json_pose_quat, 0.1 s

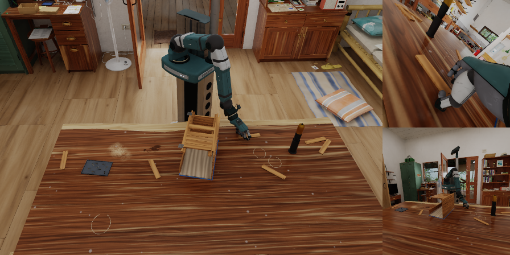R 147 591 5, -5 21 -98, 28 94 19, 29, tips 16 17 107, 16 77 108, 6 44 74. Base. Camera 1318 1153 1282, -56 -46 -69, -65 76 1
{"arm": {"position": [0.147, 0.591, 0.005], "rotation": [0.037, -0.138, -0.985, -0.100], "gripper": 0.029, "thumb": [0.016, 0.017, 0.107], "index": [0.016, 0.077, 0.108], "middle": [0.006, 0.044, 0.074]}, "base": [0.000, 0.000, 0.000]}

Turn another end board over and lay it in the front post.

{"arm": {"position": [0.166, 0.608, 0.004], "rotation": [0.033, -0.151, -0.983, -0.103], "thumb": [0.015, 0.017, 0.107]}}
